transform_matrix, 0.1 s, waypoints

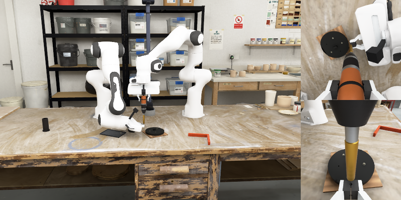R 461 -74 68, -28 93 -25, 96 29 0, 1. L 457 -61 243, 0 0 -100, -3 -100 0, 32. Camera 2013 -113 618, -97 6 -24, 6 100 0
right matrix: -0.074 0.958 -0.278 0.461 0.238 0.288 0.928 -0.074 0.968 0.002 -0.249 0.068; gripper: 0.001
left matrix: 1.000 -0.031 0.002 0.457 -0.031 -1.000 0.000 -0.061 0.002 0.000 -1.000 0.243; gripper: 0.032

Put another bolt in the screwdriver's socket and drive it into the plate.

right matrix: -0.076 0.955 -0.286 0.462 0.238 0.296 0.925 -0.074 0.968 0.002 -0.249 0.067; gripper: 0.000
left matrix: 0.927 0.375 0.002 0.458 0.375 -0.927 0.001 -0.062 0.002 0.000 -1.000 0.243; gripper: 0.000
